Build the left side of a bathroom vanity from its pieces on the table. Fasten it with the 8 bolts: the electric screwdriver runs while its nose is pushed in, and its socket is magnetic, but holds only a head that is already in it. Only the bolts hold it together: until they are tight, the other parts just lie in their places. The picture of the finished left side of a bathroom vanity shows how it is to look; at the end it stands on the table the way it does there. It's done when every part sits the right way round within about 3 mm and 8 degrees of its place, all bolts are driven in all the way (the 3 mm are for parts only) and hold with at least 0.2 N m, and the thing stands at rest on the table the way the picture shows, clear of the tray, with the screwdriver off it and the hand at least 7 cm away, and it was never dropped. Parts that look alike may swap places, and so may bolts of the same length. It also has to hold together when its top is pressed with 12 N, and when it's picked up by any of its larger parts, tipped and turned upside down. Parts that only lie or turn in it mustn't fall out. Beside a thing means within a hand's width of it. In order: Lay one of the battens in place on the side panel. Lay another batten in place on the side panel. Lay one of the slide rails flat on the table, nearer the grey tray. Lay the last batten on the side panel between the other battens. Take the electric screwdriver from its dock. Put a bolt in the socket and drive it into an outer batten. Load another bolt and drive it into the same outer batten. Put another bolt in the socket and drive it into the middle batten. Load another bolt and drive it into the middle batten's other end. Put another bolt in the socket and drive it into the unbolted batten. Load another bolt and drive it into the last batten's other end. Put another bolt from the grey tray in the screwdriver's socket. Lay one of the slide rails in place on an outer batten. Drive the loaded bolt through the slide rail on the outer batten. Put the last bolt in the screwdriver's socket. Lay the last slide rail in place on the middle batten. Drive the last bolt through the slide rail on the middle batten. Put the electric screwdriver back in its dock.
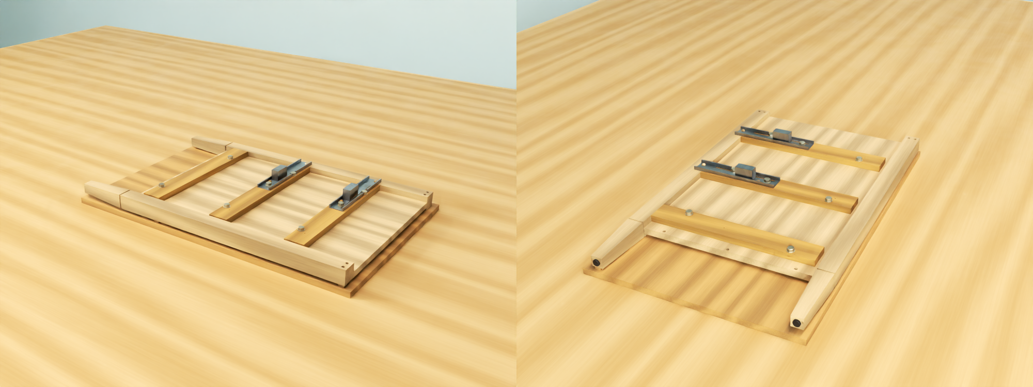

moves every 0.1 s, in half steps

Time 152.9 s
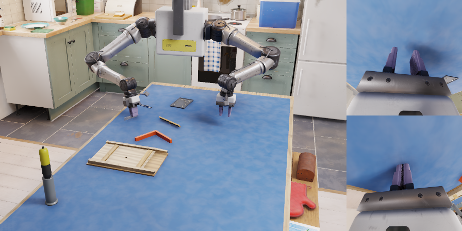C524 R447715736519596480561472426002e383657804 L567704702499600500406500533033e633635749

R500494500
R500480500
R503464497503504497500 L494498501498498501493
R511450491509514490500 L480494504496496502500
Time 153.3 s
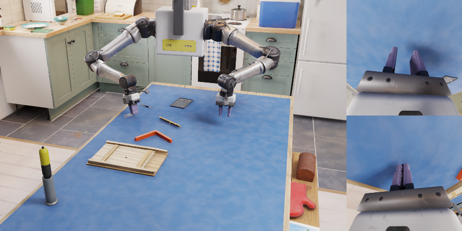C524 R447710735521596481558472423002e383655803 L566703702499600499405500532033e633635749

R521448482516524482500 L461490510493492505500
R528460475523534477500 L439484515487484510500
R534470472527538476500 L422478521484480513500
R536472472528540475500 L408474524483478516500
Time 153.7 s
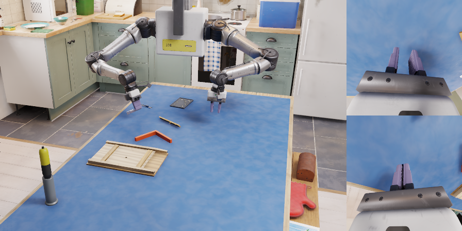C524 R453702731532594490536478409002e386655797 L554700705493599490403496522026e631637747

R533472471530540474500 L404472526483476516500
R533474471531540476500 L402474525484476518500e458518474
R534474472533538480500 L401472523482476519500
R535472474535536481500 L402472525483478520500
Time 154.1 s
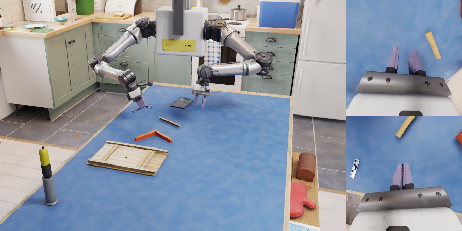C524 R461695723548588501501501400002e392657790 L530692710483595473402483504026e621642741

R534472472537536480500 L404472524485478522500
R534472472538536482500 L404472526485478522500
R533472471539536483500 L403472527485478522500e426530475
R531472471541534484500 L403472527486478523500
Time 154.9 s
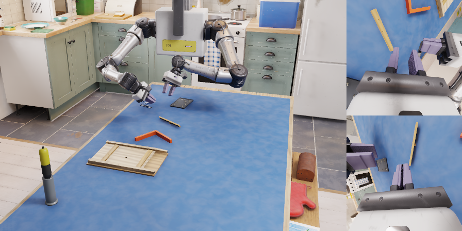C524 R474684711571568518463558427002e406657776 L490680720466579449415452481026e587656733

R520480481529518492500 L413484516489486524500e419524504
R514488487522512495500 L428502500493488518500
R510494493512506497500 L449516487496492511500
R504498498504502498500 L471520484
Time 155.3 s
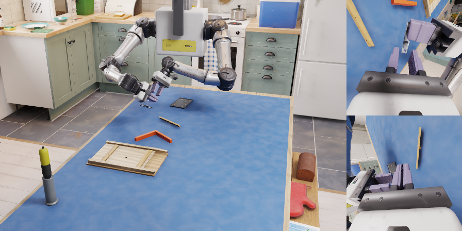C524 R478680708576561522460571442002e411656772 L473679720461571441424439476026e572661735

L488514488
L498508494
hold
R500500500
L500500500
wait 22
L497502499500500500494
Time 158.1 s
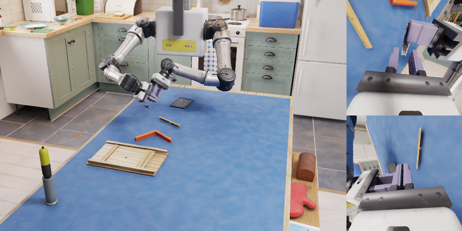C524 R478680708576561522460571442002e411657772 L473681718461571441424439477026e572662735

L491506495497500499500
L488512492
L489516489500500500504
L493516488
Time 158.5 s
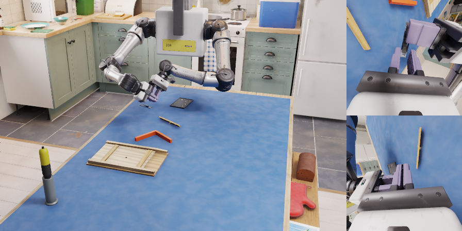C524 R477680708576561522460571442002e411657772 L470683717462570440424439477020e570663736

L495512489e497496499
L497508493
hold
hold
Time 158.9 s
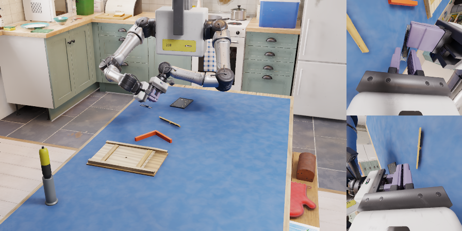C524 R478680708576561522460571442002e411656772 L470685715462570440424439477020e570662735

L500500500500500500480
hold
hold
hold
hold
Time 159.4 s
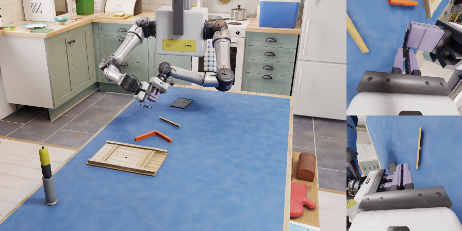C524 R478680708576561522460571442002e411656772 L470685715462570440424439477008e570662735

hold
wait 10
R500500500502500499515
hold
hold
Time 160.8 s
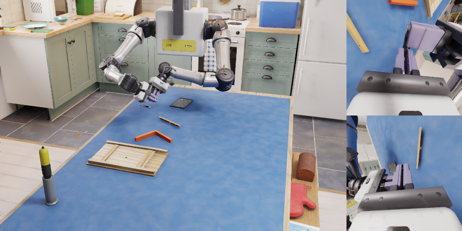C524 R477680708576561523460571442002e411656772 L470685715461571441424439477007e570662735

hold
hold
hold
R497498499 L501496502
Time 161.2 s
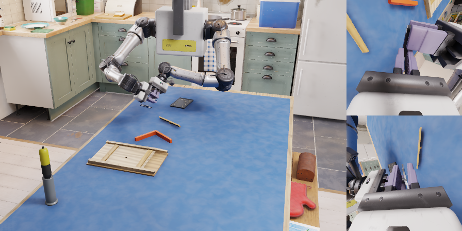C524 R478680708576561523460571442017e411656772 L470685715462570440424439477007e570662735

R488490497 L507488510
R475480493498500501500 L512486523502502495500
R459470490496498502500 L516506541508512479500
R441472490491494504500 L518528558515524465500e494488492
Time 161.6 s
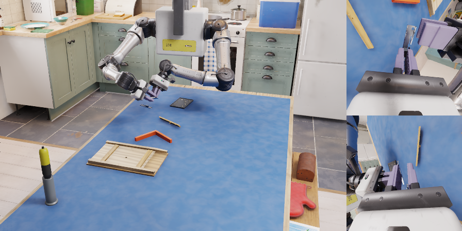C524 R472677706576561522460571441017e409654772 L472684721464574444419445479007e570662735

R440492506476482506500 L517546560520530461500
R442514523465472509500 L517554560524534459500
R444524533460468513500 L517556565527538460500
R444526533460466513500 L517554565528538464500e485498500
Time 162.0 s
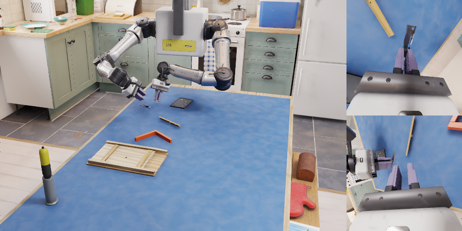C524 R460677710568571520469552420017e400652777 L476696735477591465404474495007e568661735

R444526533462462512500 L516554563529538466500
R445524530464460513500 L517552560529540470500
R445524530467460514500 L516550558530538474500
R446524532470460515500 L513548551527532477500
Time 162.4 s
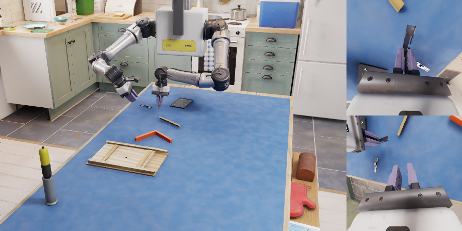C524 R448683717555582516491525403017e392651785 L480708749492599491402494521007e564662736

R446524532470458515500 L509546535520524485500
R445524530470456515500 L504542520512514493500
R445524530472456516500 L504534509
R444524531475456517500 L501524502e499504503
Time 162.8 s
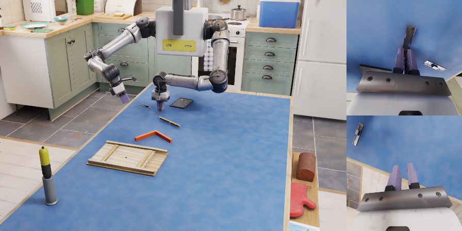C524 R436688725539591512522503403017e385649794 L481718755500600502405499532007e563666738

R444522531477454517500 L499510498500500500500
R443522529479454518500 L499502498
R443524529482454519500
R445524530485452520500
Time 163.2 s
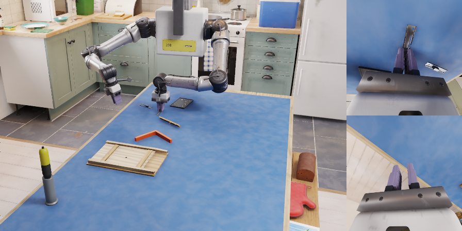C524 R424693732523597507555493417017e379647802 L481719755500600501405499532007e563666738

R446522532485452522500
R447522529486454519500
R455520526490460517500
R463516520494468516500
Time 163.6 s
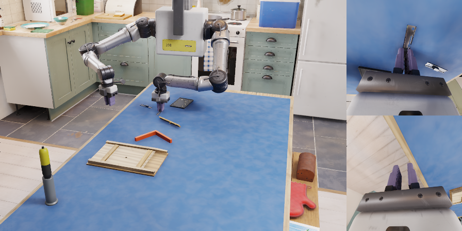C524 R412698738507600503580496441017e374644810 L481719755500600501405499532007e563665738

R475510513496478511500
R484506509498486505500
hold
R498502501
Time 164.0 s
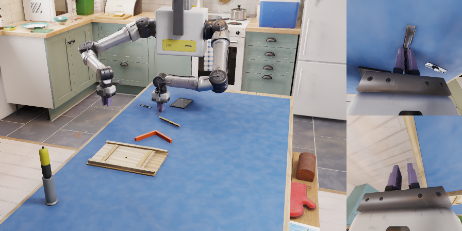C524 R409700741501600501587499451017e373643813 L481719755500600501405499532007e563665738

hold
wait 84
L500502500500500500514
L500502500500500500513
hold
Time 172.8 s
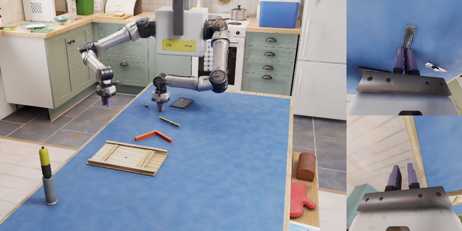C524 R409700741502600501587499450017e373643813 L481719755500600501405499533007e563665738

hold
hold
L499500498
L499494498
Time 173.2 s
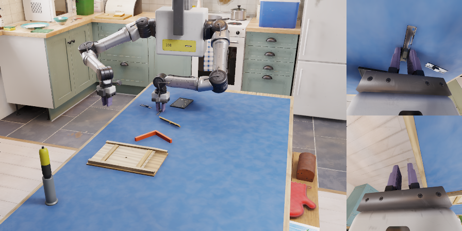C524 R409700741502600501587499450017e373643813 L481719755500600502405499532020e563666738

L500482500
L502470495500496500500
L505458481500486500500
L507456466500472500525
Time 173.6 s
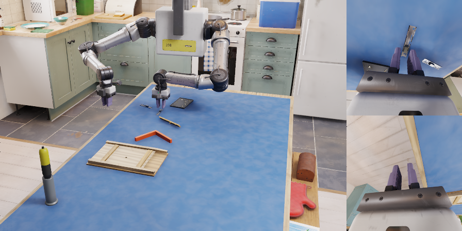C524 R409700741502600501587499450017e373643813 L482712752499600501403499525020e564663736

L512466451500458500500
L517478443500450500500
L517482438499448498500
L517482438499448498500e518490492
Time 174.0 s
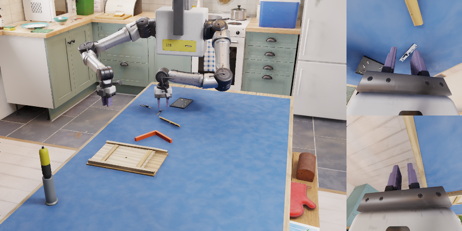C524 R409700741502600501587499450017e373643813 L485707739499600501401500488040e568662735

L514482437498448501500
L517482438498448501500
L518482440500448500500
L515482444500452500500
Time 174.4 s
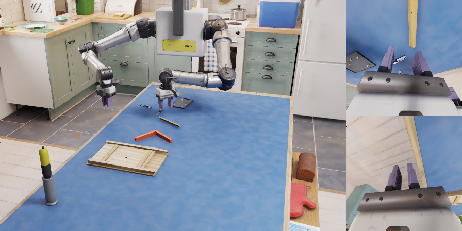C524 R409700741502600501587499450017e373643813 L489702725499600501413499451045e572660734

L512484451500460500500
L509488461500468500500
L508492473497478499500
L504494485497486499500
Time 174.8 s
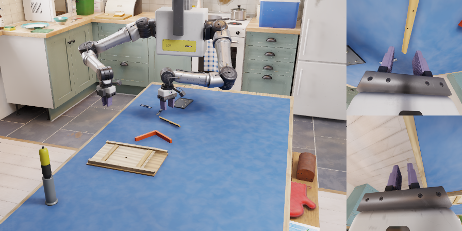C524 R409700741502600501587499450017e373643813 L492700717499600500426499433045e573660734

L502498495500494500500
hold
hold
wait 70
R502500499501502502527 L502500499
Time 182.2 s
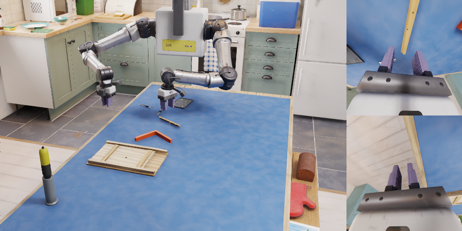C524 R409700741502600501587499450017e373643813 L492700717499600500427499432045e573660734

R514498496501508502500 L514500496500504500500
R530498489500516500500 L532500493500508500500e532490497
R553498482500530500500 L558502488500516500500
R572498476500542500500 L580504483500522500500
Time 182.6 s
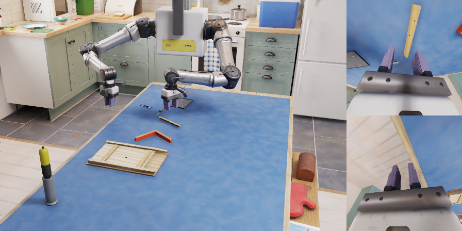C524 R415700738501600501580500439025e375645808 L498700716499600500422499437045e580658733

R586498472500550500500 L592506480500524500500
R590496470500552500500 L595504479500526500500
R591494468500554500500 L598504480500526500500
R591494468500554500500 L598506480500526500500e586474518
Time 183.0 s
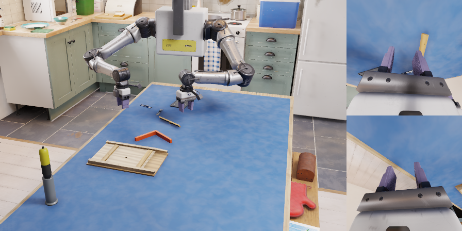C524 R434699731501600501551500414044e384652796 L519701711499600500412499453045e599655736

R591496470500554500500 L598506480500526500500
R591498468500556500500 L597504478500528500500
R593498469500556500500 L597506478500528500500
R593498469500554500500 L597506478500526500500
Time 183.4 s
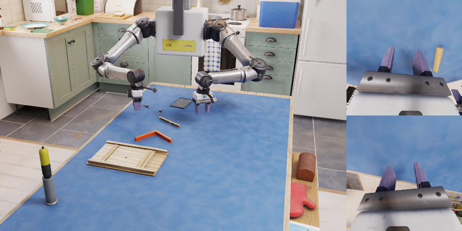C524 R454698724501600501511501401044e398658784 L540702707498600500404498473045e616650742

R593496469498554501500 L598504480500526500500
R593494469498554501500 L594504481500526500500
R592494471500554500500 L582504482499522498500
R591496470500554500500 L566502487499518498500
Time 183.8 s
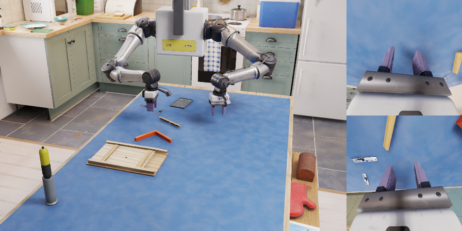C524 R475697717501600500470500405044e416662773 L560703703499600500400499491045e629644749

R591496470500554500500 L546502491500512500500
R588496471497552499500e577496462 L528502494500508500500
R577496476497546499500 L514500496e507490501
R561498480500538500500 L502500499
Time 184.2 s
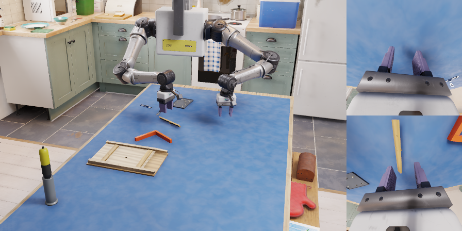C524 R493696710501600499436500423044e433662765 L567704702499600500400499498045e633642751

R545500487500526500500
R529500492500516500500
hold
hold
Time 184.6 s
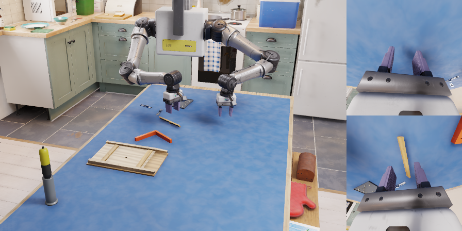C524 R500696708501600500426500433044e440662763 L567704702499600500400499498045e633642751

hold
R500500500
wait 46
R498500501500500500470
R493504505506500493500
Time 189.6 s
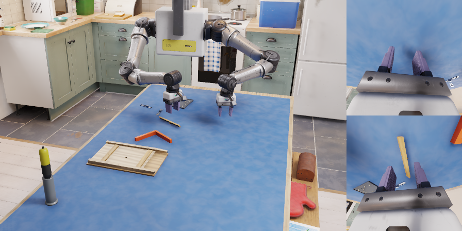C524 R500696708501600499426500432044e440662763 L567704702499600500400499498045e633642751

R485512511513500486500
R472522521522500475500
R460530528532500467500
R452532531536500463500
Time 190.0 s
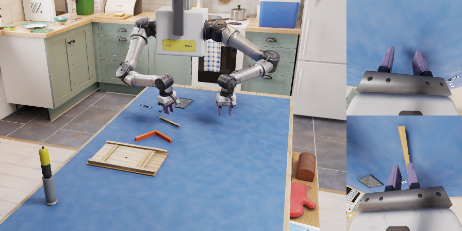C524 R496700711515598512428519434018e434666768 L567703702499600500400499498045e633642751

R453532533537500460500
R458532533536500463500
R467534529532500467500
R484534524519500479500
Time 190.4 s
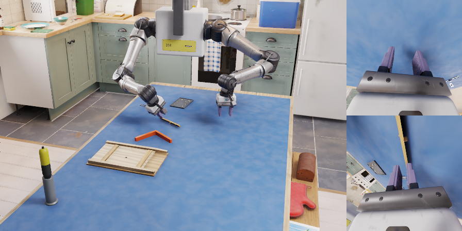C524 R485708719544581539440559445014e429672774 L567704702499600500400499498045e633642751

R500532520509500490500
R508526514
R510520509
hold
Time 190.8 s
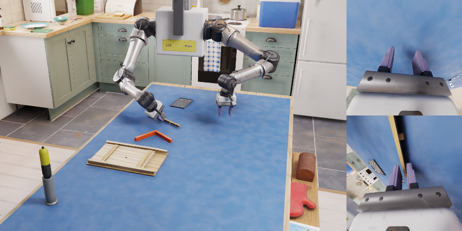C524 R486714722548577542443563448014e429675777 L567704702499600500400499498045e633642751

hold
hold
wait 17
R500502500502500499485
hold
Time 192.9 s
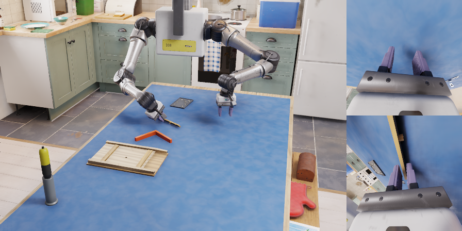C524 R486714722548577542443564448014e430675777 L567704702499600500400499498045e633642751

R500500500500500500500
hold
hold
hold
L497498499500500500495
